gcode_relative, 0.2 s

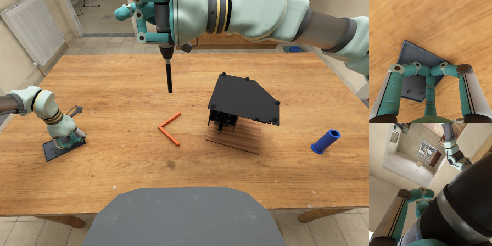R 428 109 504, 0 100 -1, -100 0 0, 1, tips 0 0 136, -6 -2 84, 12 -15 82. L 507 452 1, 0 -1 -100, 5 -100 1, 0, tips 0 8 131, 7 -4 131, -6 -4 130. Base. Camera 103 1 614, 63 -1 -77, -1 -100 0

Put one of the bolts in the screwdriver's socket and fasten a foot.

T1 G91 G1 X0.0 Y0.0 Z0.0 A0.0 B0.0 C0.0 S0.0
T1 M100 (index) -0.9 -1.1 2.0
T1 M100 (middle) -2.0 1.0 0.0
T2 G91 G1 X-0.8 Y0.1 Z1.2 A0.0 B0.0 C0.0 S0.4
